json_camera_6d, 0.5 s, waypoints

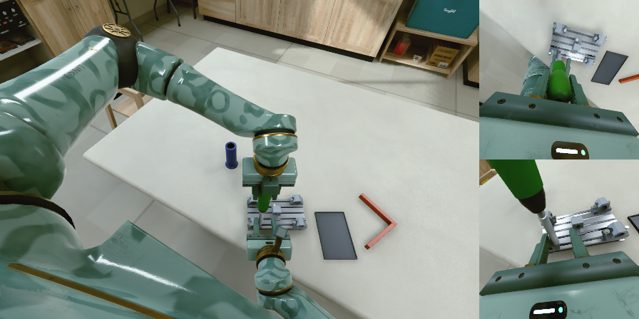R 73 184 690, 0 -41 91, 100 0 0, 39. L 62 86 580, 0 61 79, 100 0 0, 36. Base. Camera 719, 0 -61 -79
{"right": {"position": [0.073, 0.184, 0.690], "rotation": [0.001, -0.910, -0.415, 1.000, 0.001, 0.002], "gripper": 0.039}, "left": {"position": [0.062, 0.086, 0.580], "rotation": [0.001, -0.789, 0.614, 1.000, -0.002, -0.004], "gripper": 0.036}, "base": [0.000, 0.000, 0.000]}

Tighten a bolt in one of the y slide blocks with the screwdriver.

{"right": {"position": [0.074, 0.186, 0.692], "rotation": [-0.002, -0.913, -0.408, 1.000, -0.002, -0.001], "gripper": 0.039}, "left": {"position": [0.062, 0.088, 0.584], "rotation": [0.002, -0.788, 0.616, 1.000, -0.003, -0.008], "gripper": 0.026}, "base": [0.000, 0.000, 0.000]}
